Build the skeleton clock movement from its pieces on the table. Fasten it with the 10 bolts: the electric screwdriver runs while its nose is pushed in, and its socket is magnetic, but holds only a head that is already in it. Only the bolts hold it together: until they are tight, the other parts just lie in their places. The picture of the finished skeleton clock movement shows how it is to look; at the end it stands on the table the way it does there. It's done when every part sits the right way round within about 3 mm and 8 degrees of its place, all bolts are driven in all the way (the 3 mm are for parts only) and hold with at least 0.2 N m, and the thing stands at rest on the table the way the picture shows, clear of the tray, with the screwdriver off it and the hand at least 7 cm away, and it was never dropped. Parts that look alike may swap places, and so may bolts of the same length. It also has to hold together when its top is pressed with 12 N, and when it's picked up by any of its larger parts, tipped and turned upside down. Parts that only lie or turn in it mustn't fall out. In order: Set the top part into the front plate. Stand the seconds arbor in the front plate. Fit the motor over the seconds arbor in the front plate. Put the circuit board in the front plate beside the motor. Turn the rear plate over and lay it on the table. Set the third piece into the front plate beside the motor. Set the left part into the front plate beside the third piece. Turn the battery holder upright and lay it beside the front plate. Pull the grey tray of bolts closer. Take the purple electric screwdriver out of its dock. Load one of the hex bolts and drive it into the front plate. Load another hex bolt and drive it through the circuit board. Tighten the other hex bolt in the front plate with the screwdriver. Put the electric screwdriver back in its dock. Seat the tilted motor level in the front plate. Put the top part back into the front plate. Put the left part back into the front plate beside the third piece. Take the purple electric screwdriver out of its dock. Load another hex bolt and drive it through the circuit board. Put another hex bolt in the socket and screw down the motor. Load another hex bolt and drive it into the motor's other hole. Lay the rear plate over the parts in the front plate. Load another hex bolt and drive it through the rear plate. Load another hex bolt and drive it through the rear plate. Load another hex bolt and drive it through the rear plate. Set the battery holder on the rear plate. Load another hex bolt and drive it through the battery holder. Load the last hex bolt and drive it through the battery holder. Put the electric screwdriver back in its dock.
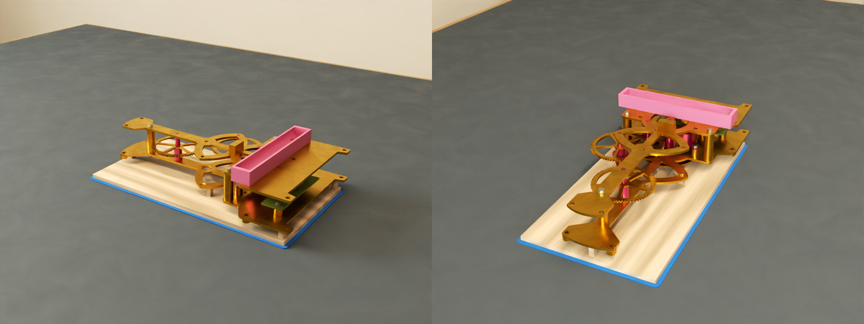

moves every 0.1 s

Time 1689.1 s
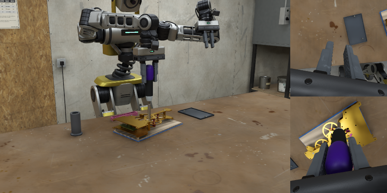C514 R504559529501600499412500453034e444503570 L579536623510590459403500477020e597526702

hold
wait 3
R500500500
R500496500
R499496500
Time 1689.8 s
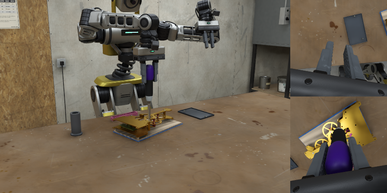C514 R504559529501600499412500453034e444502570 L579536623510591459403500477020e597526702

hold
R499498500
hold
R500501499
hold
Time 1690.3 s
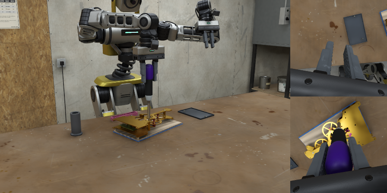C514 R504559529501600499412500453034e444502570 L579536623510591459403500477020e597526702

R500502500
R500502501
R499502501
hold
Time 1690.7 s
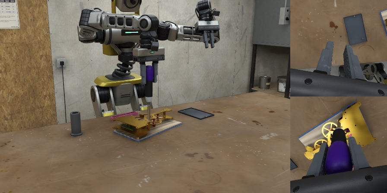C514 R504560529501600499412500453034e443503570 L579536623510591459403500477020e597526702

hold
R500499500
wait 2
R501499500
R501500500
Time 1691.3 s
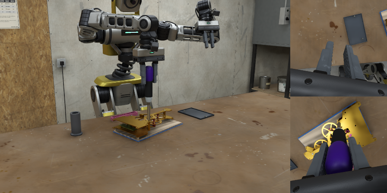C514 R504560529501600499412500453034e444503570 L579536623510591459403500477020e597526702

R501502500
R500502500
hold
hold
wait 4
